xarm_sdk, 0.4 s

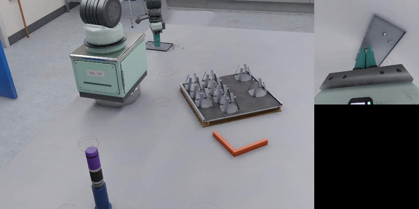R -7 494 31, 0 0 -100, -52 86 0, 6. Camera 714 -1230 812, -34 78 -52, 93 36 -7
arm.set_servo_cartesian([-7.1, 494.0, 30.6, -179.9, 0.1, -148.8])
arm.set_gripper_position(55)

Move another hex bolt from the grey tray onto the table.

arm.set_servo_cartesian([21.4, 490.1, 32.0, -180.1, -0.1, -113.1])
arm.set_gripper_position(1)
